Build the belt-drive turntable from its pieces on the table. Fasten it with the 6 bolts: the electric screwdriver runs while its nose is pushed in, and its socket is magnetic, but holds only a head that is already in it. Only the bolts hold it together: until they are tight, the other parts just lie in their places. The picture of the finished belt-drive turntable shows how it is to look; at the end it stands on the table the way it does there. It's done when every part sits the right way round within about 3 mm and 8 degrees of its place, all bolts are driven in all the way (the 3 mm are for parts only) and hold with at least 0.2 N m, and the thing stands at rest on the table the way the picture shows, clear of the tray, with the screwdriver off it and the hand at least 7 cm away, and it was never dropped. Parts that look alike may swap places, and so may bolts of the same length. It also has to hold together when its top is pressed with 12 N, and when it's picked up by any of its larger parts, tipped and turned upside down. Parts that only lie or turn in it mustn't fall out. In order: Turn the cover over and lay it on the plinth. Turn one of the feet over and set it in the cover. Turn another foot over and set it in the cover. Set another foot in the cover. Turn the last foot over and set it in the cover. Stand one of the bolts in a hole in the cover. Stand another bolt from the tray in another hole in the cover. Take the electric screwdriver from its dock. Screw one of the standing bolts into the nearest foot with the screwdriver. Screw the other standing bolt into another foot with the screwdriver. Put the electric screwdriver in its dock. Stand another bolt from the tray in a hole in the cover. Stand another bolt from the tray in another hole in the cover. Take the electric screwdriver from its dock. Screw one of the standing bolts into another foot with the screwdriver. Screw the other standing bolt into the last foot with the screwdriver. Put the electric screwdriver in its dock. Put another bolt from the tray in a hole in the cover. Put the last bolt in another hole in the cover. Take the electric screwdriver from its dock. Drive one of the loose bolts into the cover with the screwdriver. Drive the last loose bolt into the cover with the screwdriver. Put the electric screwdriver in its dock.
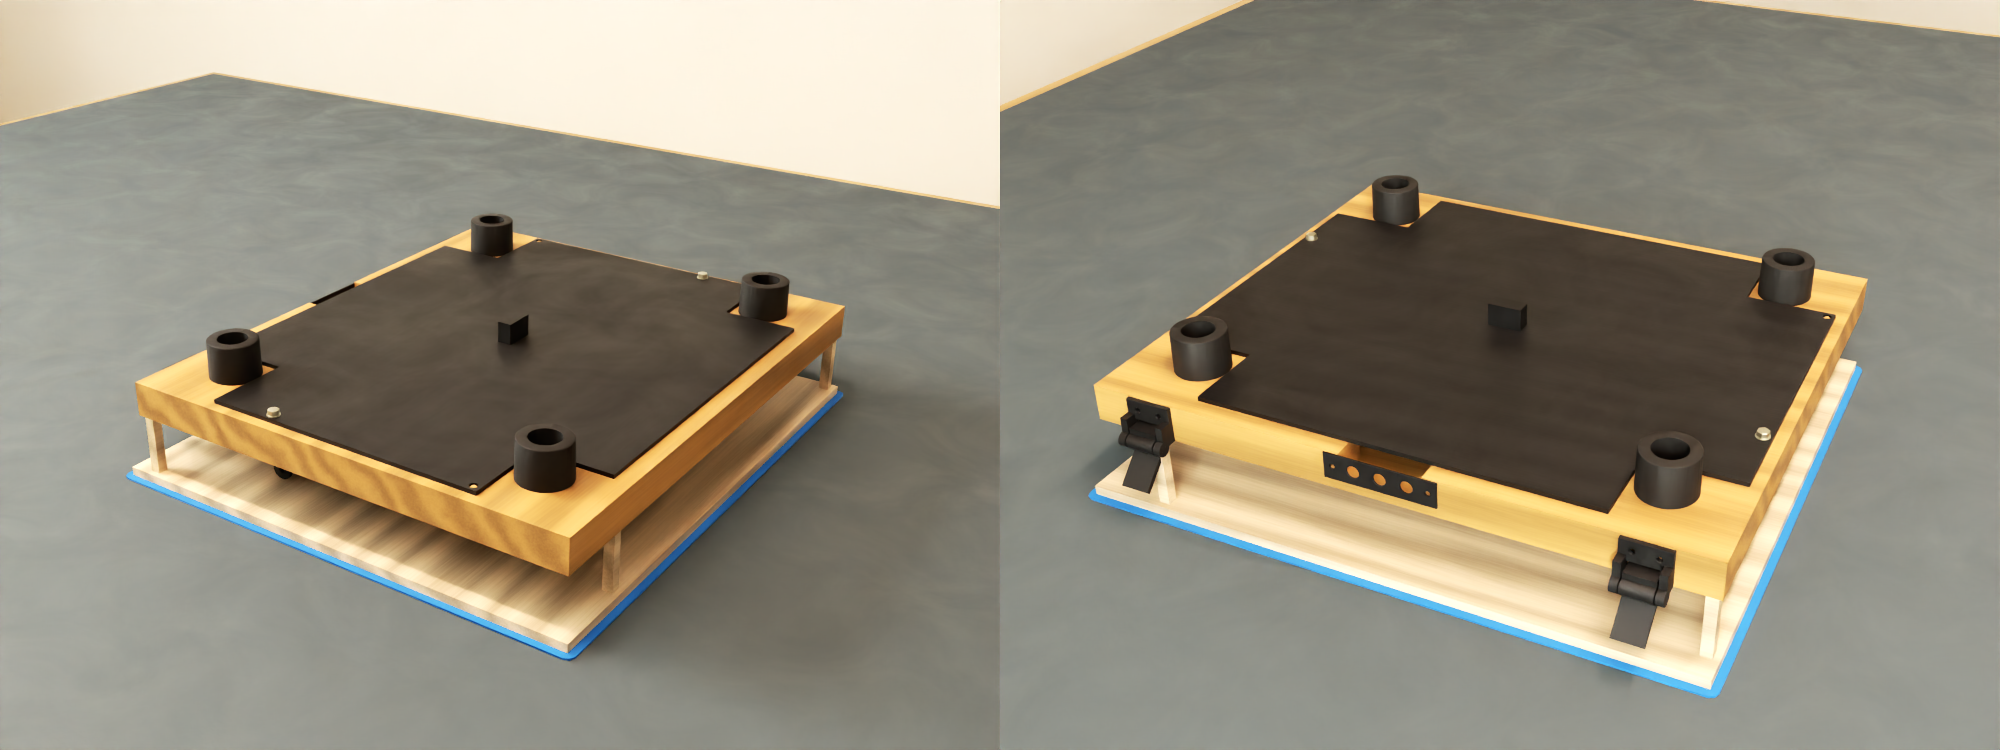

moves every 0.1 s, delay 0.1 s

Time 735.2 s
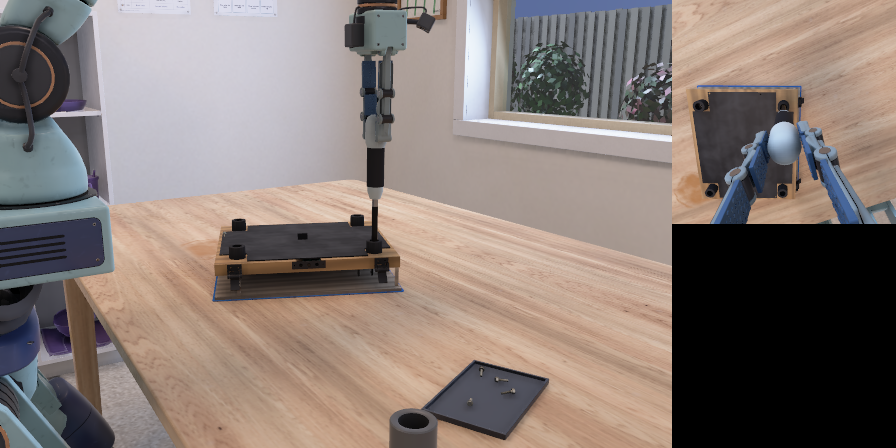C513 R518522522500600499539500408036e453425469

R499499501
R498499502
R498499502
hold
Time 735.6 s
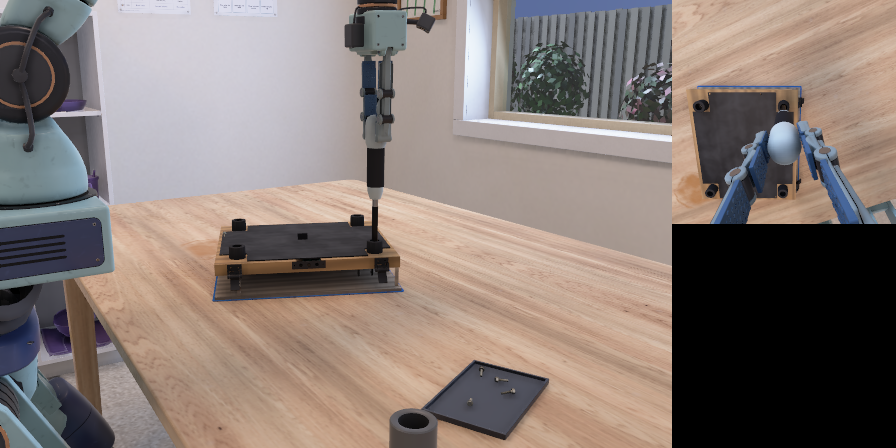C513 R518523522500600499539499408036e453425469

R500498499
R501498497
R501499497
hold
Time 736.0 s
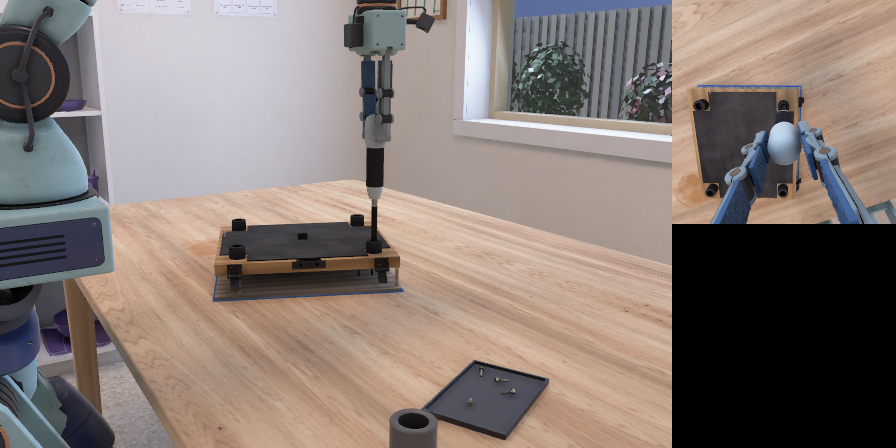C513 R518522522500600500539500408036e453425469

R500499501
hold
hold
hold
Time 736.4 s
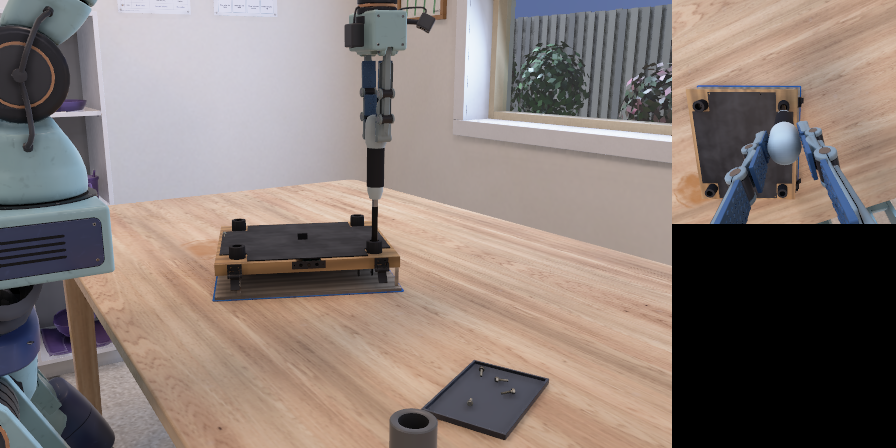C513 R518522522500600499539500408036e453425469

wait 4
R499500500
hold
R500500501
R501500501
R501501501
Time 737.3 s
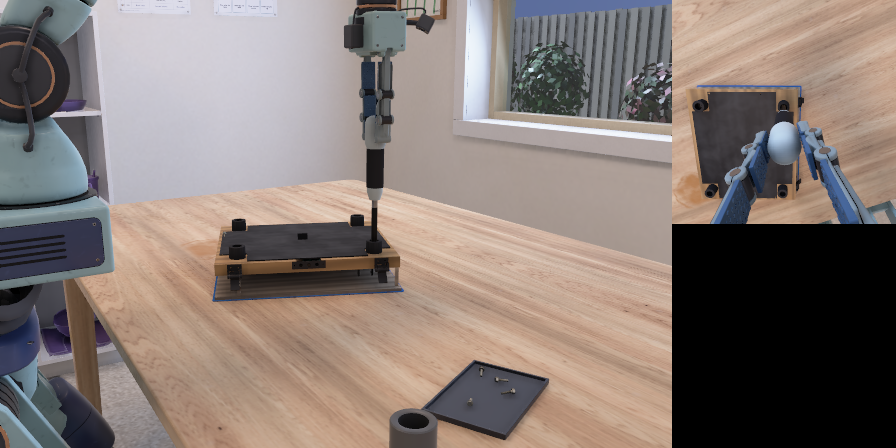C513 R518523522500600499539500408036e453425469

R500501501
hold
R499501501
R500499500
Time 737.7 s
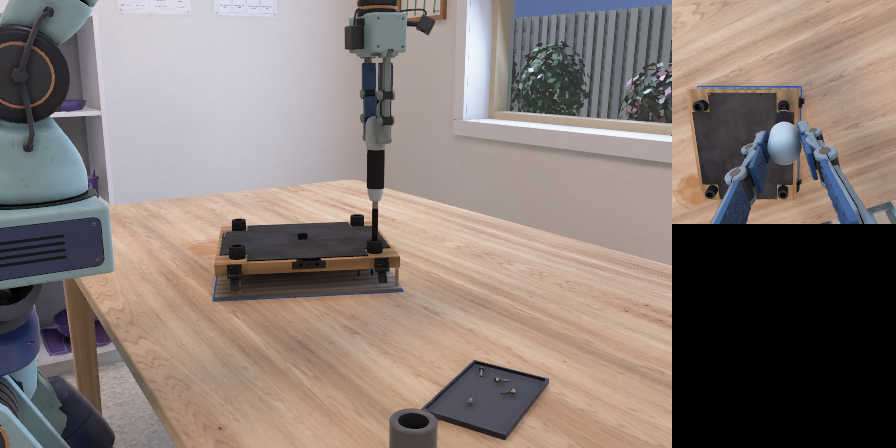C513 R518523522500600499539499408036e453425469

hold
hold
hold
hold
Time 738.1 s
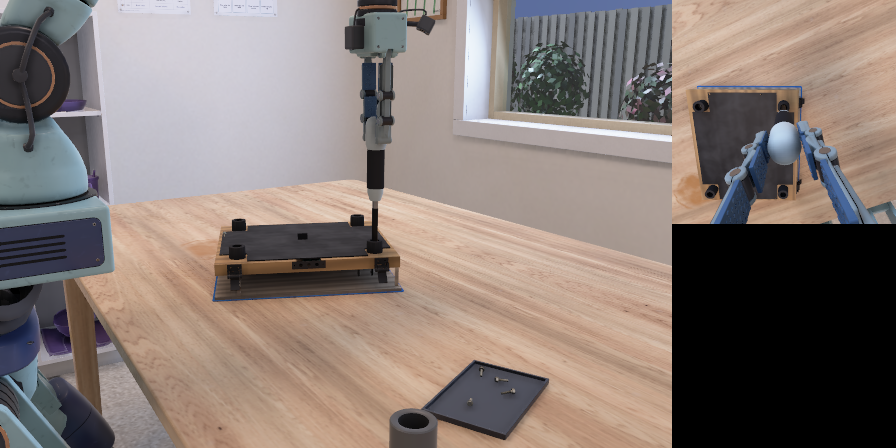C513 R518523522500600499539500408036e453425469

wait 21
R500499501
hold
R500500501
R500501501
hold
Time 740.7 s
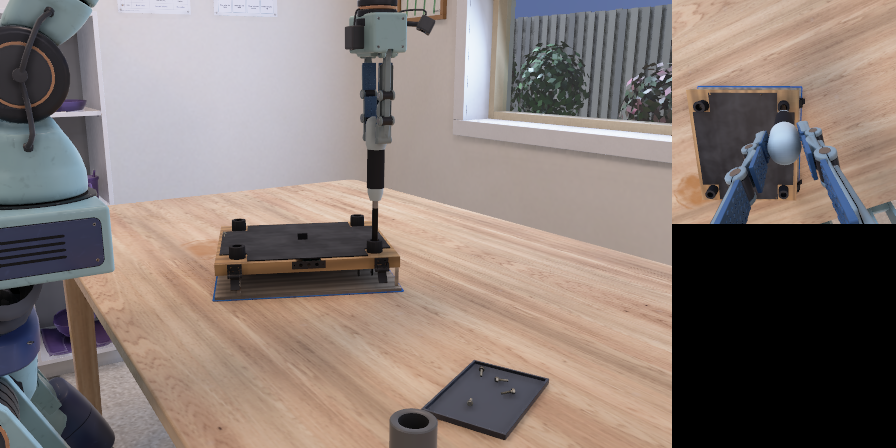C513 R518523523500600499539499408036e454425470

R499501500
R499500498
R500500498
R501500499500500500500
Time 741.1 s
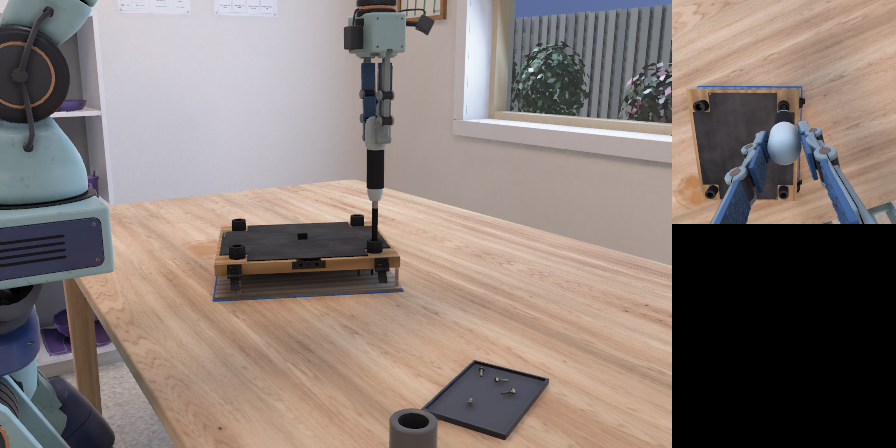C513 R518523523500600500539500408036e453425469

R502500500
R502500501
R500499501
hold
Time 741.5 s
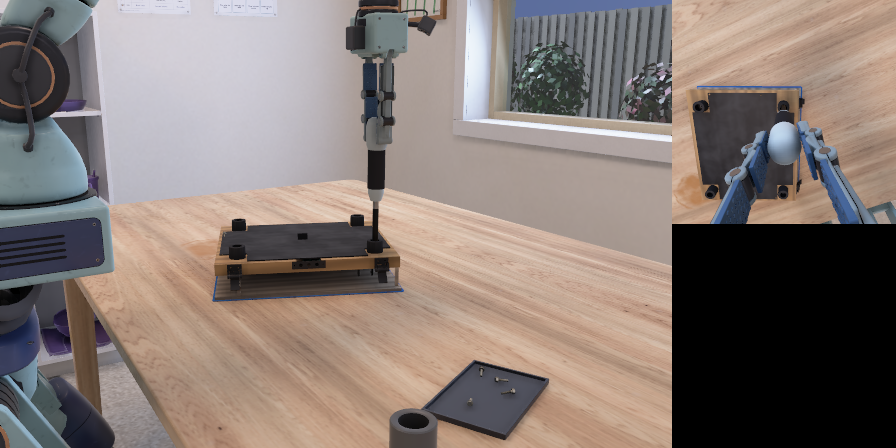C513 R518523523499600499539499408036e454426470

hold
hold
hold
hold
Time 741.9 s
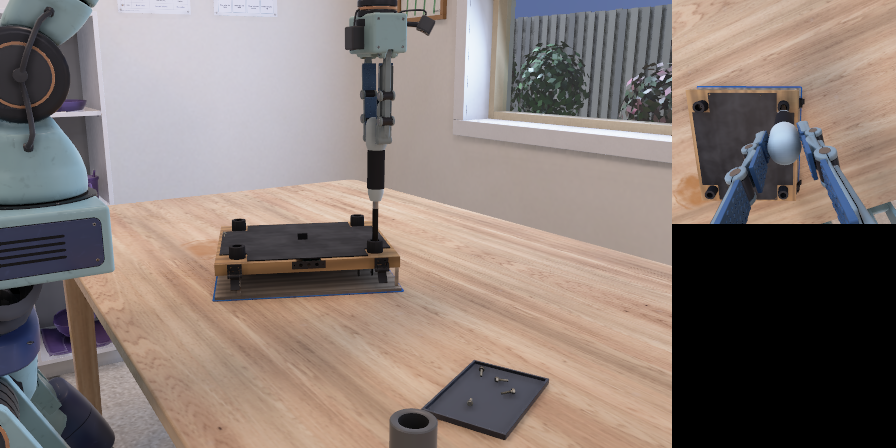C513 R518523523500600499539499408036e453425470

hold
hold
Re496499504
hold
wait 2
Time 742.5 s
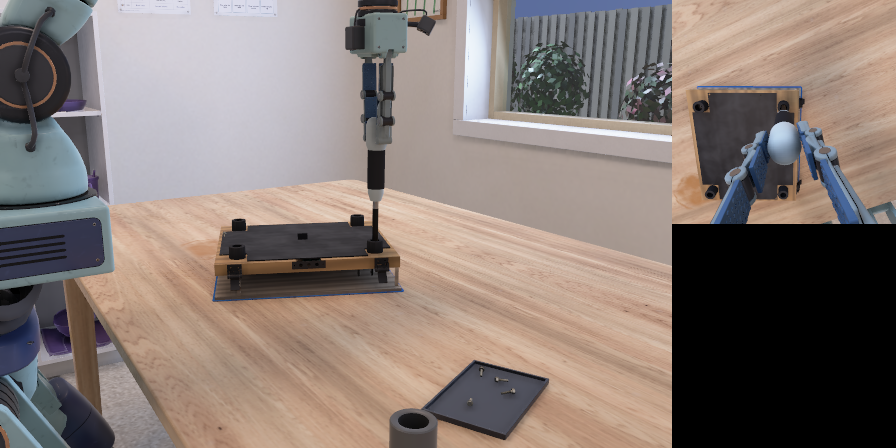C513 R518523523500600499539499408036e453425471

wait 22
R500500500
R500502500
R500504500
R500505500
hold
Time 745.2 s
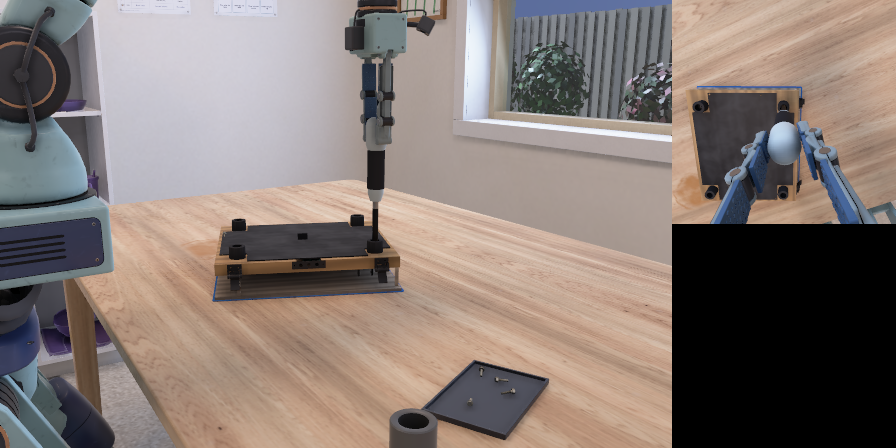C513 R518524523500600499539499408036e453425471

R500504500
hold
R500505500
hold
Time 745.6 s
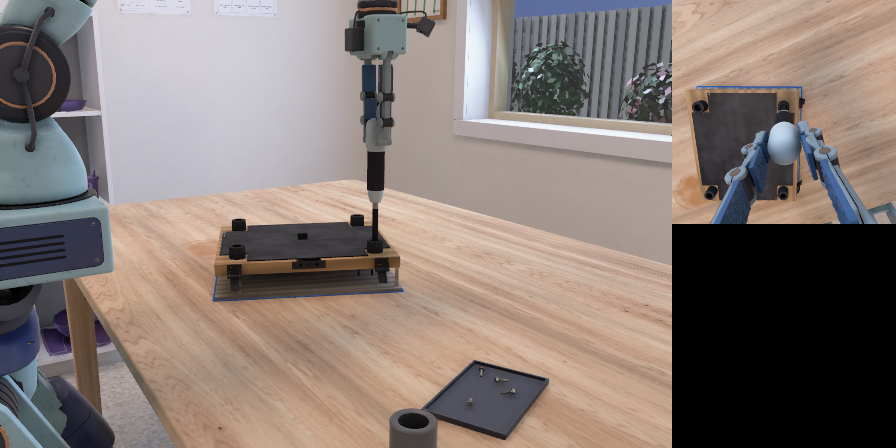C513 R518524523500600499539499408036e453425471

hold
hold
R500505500
hold
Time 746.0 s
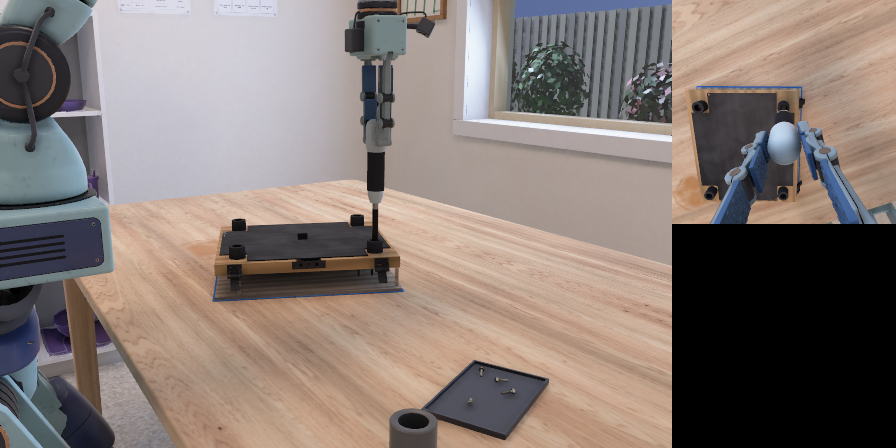C513 R518524523500600499539499408036e453425471

hold
hold
hold
R500505500
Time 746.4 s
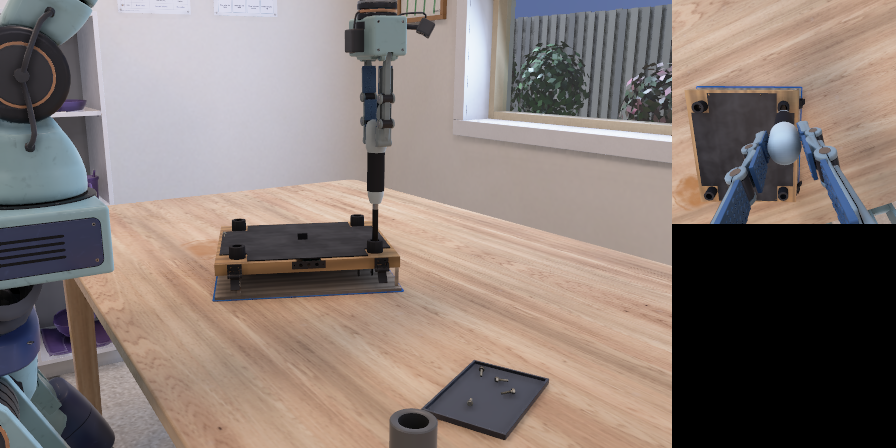C513 R518524523500600499539499408036e453426471

hold
hold
hold
hold
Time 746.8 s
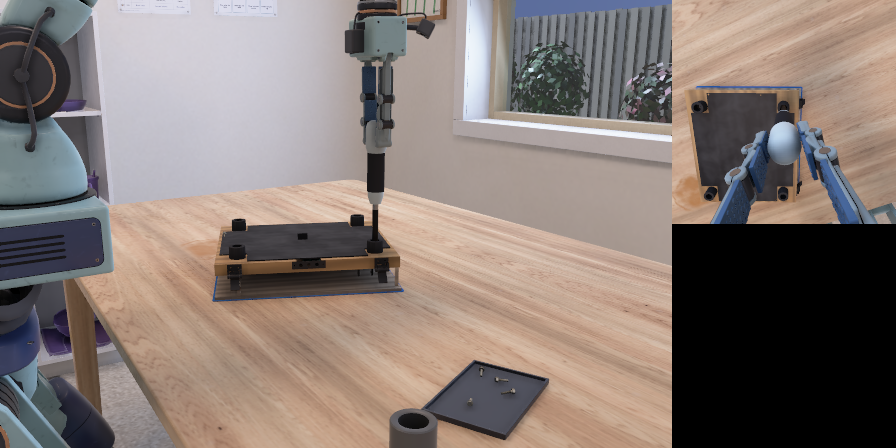C513 R518525523500600499539499408036e453426471

R500505500
hold
hold
hold
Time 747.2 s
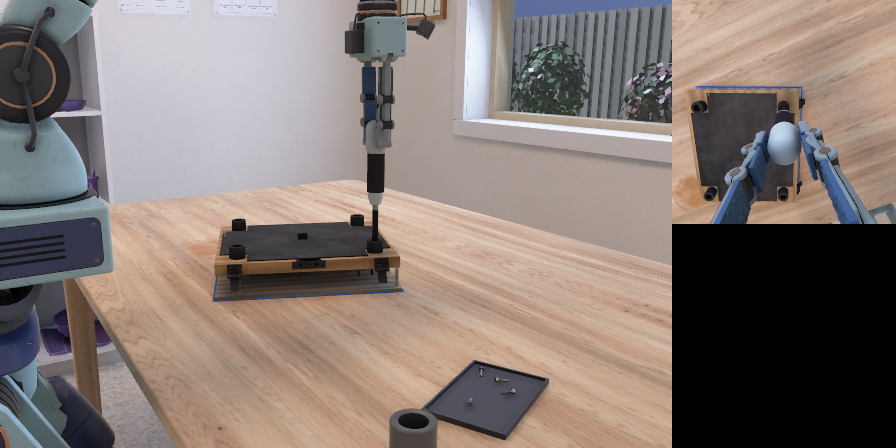C513 R518525523500600499539499408036e453426471

hold
R500505500
hold
hold
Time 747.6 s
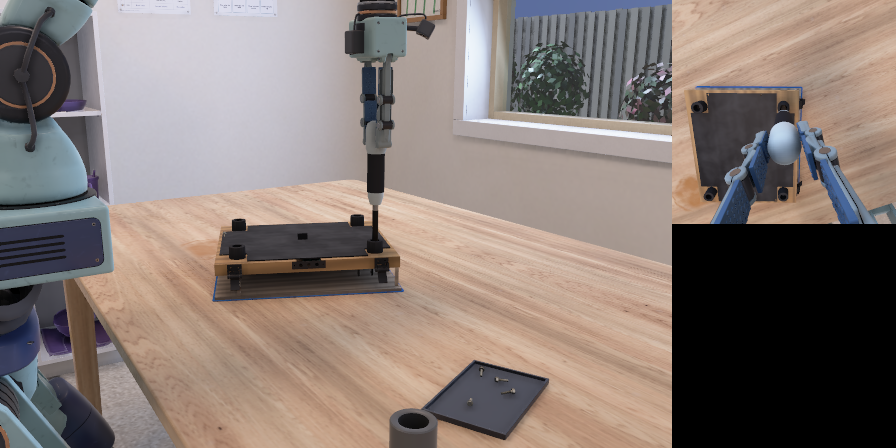C513 R518525523500600499539499408036e453426471

hold
R500505500
hold
hold
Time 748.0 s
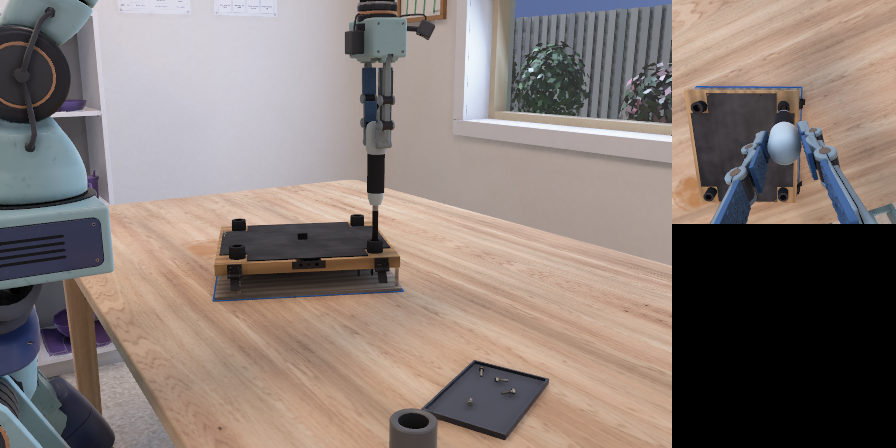C513 R518525523500600499539499408036e453426471

hold
hold
R500505500
hold
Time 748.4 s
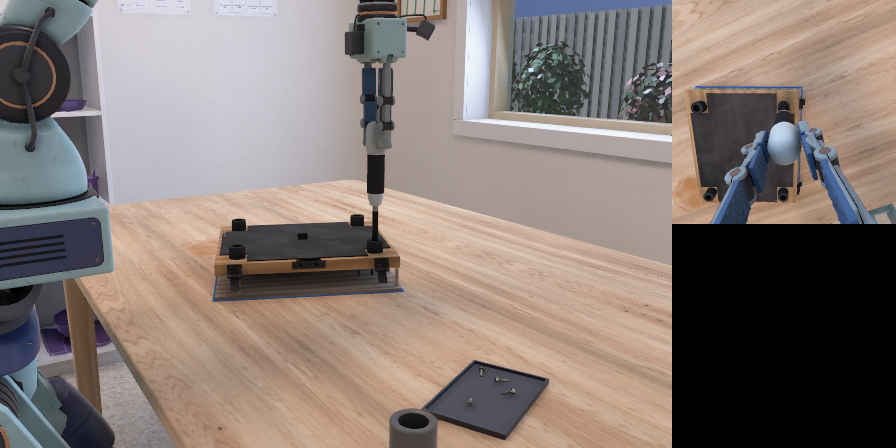C513 R518525523500600499539499408036e453426471

hold
hold
hold
hold
